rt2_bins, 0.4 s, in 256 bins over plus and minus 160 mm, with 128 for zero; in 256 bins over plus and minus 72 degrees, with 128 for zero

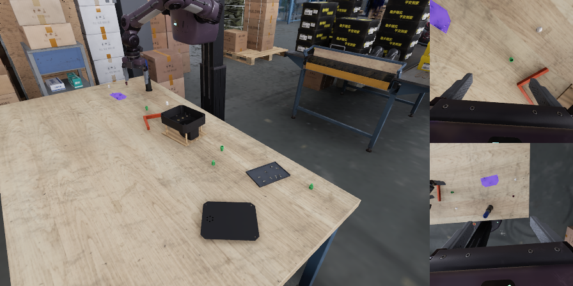R 397 -324 1298, 4 3 -100, 0 -100 -3, 110. L 471 60 943, 0 -5 -100, -56 82 -4, 110. Base. Camera 955 1331 1394, -53 -64 -55, -78 63 1

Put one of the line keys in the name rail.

0 128 128 128 128 128 128 0 114 139 81 132 128 137 0 128 128 128
